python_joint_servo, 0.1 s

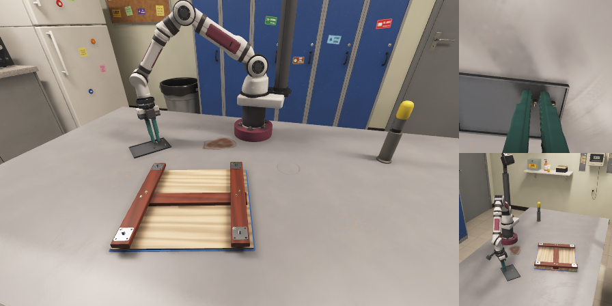R joints 67 50 93 -2 49 -140, 192 -382 17, 8 11 -99, -78 62 0, 10. Camera 867 158 434, -81 -26 -52, -29 96 -2
arm.servo_j([1.173, 0.866, 1.618, -0.042, 0.850, -2.435])
arm.gripper.move(0.010)

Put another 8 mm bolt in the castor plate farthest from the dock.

arm.servo_j([1.173, 0.870, 1.618, -0.040, 0.846, -2.434])
